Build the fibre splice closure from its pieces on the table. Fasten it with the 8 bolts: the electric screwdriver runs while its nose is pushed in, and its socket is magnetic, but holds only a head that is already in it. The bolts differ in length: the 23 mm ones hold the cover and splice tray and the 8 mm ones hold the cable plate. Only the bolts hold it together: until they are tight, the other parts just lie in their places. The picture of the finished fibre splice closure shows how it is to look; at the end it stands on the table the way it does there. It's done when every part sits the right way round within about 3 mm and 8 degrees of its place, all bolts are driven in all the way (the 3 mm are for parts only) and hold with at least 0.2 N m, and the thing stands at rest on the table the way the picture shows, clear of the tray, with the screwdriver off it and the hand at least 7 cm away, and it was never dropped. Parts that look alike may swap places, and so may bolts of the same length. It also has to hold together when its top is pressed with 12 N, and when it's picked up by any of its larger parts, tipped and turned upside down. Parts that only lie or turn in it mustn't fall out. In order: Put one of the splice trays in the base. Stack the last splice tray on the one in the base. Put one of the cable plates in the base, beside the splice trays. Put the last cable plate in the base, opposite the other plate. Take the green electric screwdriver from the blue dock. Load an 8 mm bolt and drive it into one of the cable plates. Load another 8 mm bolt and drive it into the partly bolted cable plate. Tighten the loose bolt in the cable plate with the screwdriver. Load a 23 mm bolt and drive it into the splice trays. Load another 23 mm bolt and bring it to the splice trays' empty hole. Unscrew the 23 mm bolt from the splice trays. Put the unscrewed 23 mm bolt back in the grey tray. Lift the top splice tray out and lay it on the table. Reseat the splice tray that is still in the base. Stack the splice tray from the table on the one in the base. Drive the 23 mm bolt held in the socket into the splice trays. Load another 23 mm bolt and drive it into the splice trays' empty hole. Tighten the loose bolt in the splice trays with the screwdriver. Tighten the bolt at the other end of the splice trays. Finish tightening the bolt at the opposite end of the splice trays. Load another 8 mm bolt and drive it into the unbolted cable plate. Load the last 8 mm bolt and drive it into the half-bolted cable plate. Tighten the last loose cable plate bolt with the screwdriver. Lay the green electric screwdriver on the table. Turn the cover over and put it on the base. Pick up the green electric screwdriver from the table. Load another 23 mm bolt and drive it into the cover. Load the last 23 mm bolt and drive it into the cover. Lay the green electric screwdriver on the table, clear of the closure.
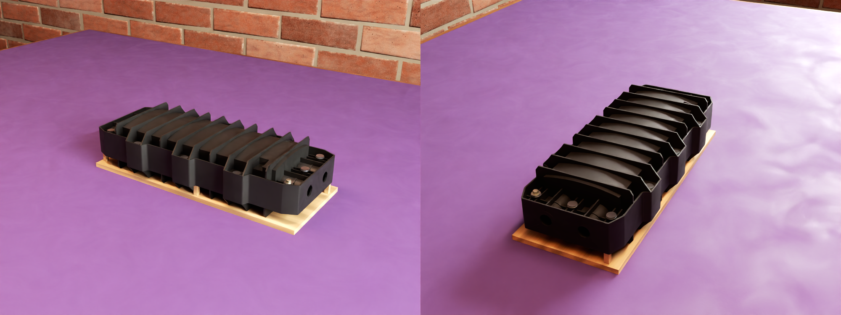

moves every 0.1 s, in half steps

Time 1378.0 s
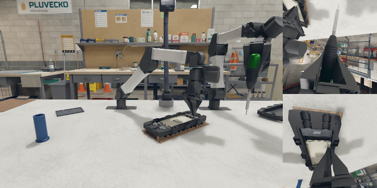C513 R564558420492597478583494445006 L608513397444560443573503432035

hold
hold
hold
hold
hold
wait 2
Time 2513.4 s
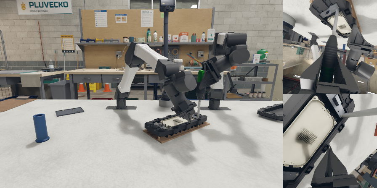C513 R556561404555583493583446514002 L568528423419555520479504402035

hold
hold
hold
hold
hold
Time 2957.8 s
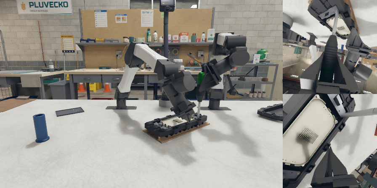C513 R555561404555583493583446513002 L568531422419555518482506402035

hold
hold
hold
hold
hold
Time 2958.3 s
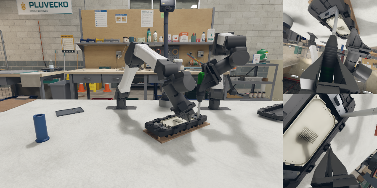C513 R555561404555583493583446513002 L568531422419555518482506402035

L512538498
L508522498502500492500
L502502496498500498500
L498486498494500502500
L492468500490502508500
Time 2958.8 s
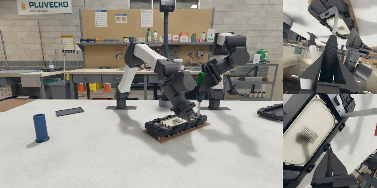C513 R555561404555583493583446513002 L568531422419555518482506402035

L488454502488502512500
L484442502486502518500
L482434504484502520500
L480426504480502524500
L480420506478502524500
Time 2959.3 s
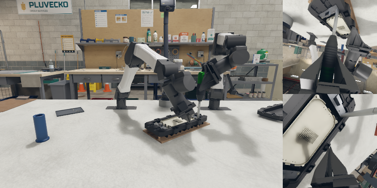C513 R555561404556583493583446513002 L568530422418555518482505402035

L480416508476502524500
L484420508476502522500
L486432506478502518500
L488442504480502514500
L490446504
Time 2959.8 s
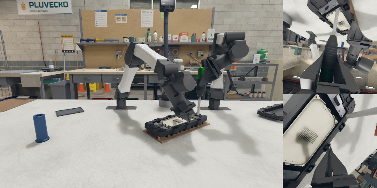C513 R555561404556583493583446513002 L568525424417554514482498402035

L490448504482502512500
hold
L490454502
hold
hold
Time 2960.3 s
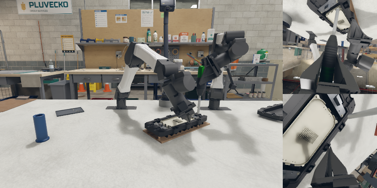C513 R555561404556583493583446513002 L568524424417554513482496402035

hold
hold
hold
hold
hold
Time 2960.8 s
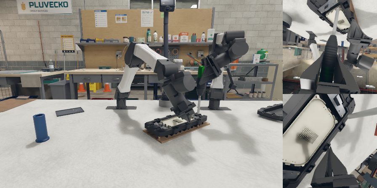C513 R555561404556583493583446513002 L568524424417554513482496402035

hold
hold
hold
hold
hold
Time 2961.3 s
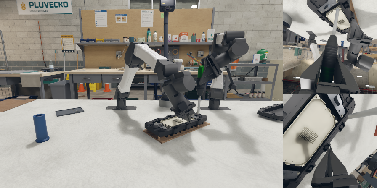C513 R555561404556583493583446513002 L568524424417554513482496402035

hold
hold
hold
hold
hold
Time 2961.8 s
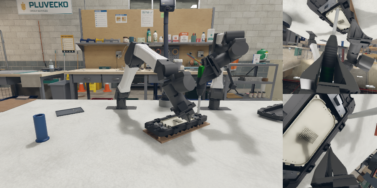C513 R555561404556583493583446513002 L568524424417554513482496402035

hold
hold
hold
hold
hold
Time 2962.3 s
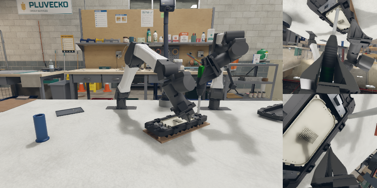C513 R555561404556583493583446513002 L568524424417554513482496402035

hold
hold
hold
hold
hold
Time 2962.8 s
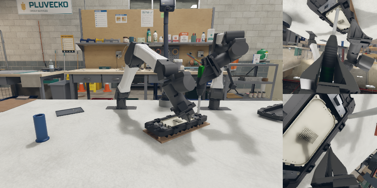C513 R555561404556583493583446513002 L568524424417554513482496402035

hold
hold
hold
hold
hold
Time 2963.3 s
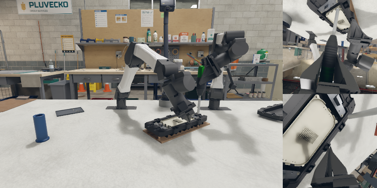C513 R555561404556583493583446513002 L568524424417554513482496402035

hold
hold
hold
hold
hold
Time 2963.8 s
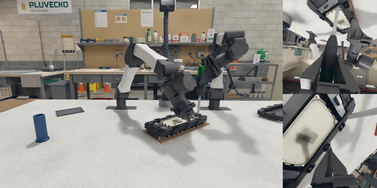C513 R555561404556583493583446513002 L568524424417554513482496402035

hold
hold
hold
hold
hold
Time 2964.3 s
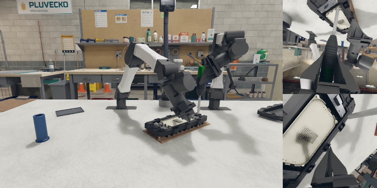C513 R555561404556583493583446513002 L568524424417554513482496402035

hold
hold
hold
hold
hold
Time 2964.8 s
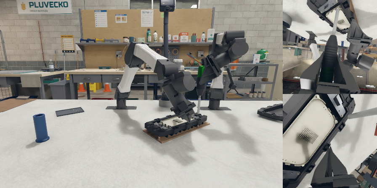C513 R555561404556583493583446513002 L568524424417554513482496402035

hold
hold
hold
hold
hold
